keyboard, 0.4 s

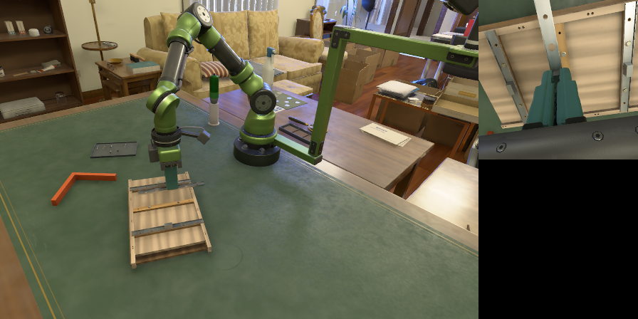R -150 475 630, 2 100 1, 31 0 -95, 7. Camera 1331, 3 53 85, 100 -5 0

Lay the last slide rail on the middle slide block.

> a15 f24 s13 x7
